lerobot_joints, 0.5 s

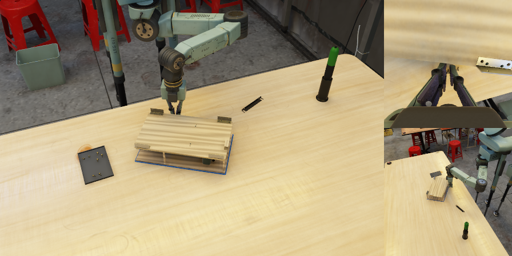R joints -64 93 83 129 83 93 139, 593 -8 794, 0 0 -100, -42 -91 0, 6. Torso joints 571. Base. Camera 1618 -281 1713, -70 23 -68, 34 94 -3
{"j1.pos": -63.8, "j2.pos": 93.3, "j3.pos": 82.8, "j4.pos": 129.5, "j5.pos": 82.7, "j6.pos": 93.4, "j7.pos": 138.6, "grip.pos": 5, "t1.pos": 570.6, "forward.pos": 0.0, "left.pos": 0.0, "turn_left.pos": 0.0}

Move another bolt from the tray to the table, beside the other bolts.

{"j1.pos": -63.8, "j2.pos": 92.2, "j3.pos": 85.2, "j4.pos": 129.9, "j5.pos": 85.2, "j6.pos": 92.2, "j7.pos": 138.5, "grip.pos": 5, "t1.pos": 570.6, "forward.pos": 0.0, "left.pos": 0.0, "turn_left.pos": 0.0}
